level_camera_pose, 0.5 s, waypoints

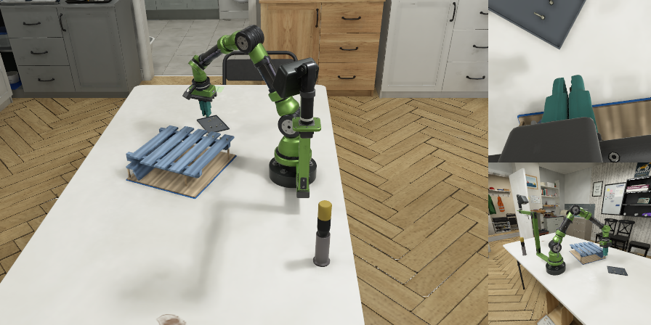R -180 854 1796, 7 99 16, 90 1 -43, 6. Camera 971, -2 52 85, 100 3 0
R455713699507599516590501457006

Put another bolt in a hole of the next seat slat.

R452711672493597476596500473000
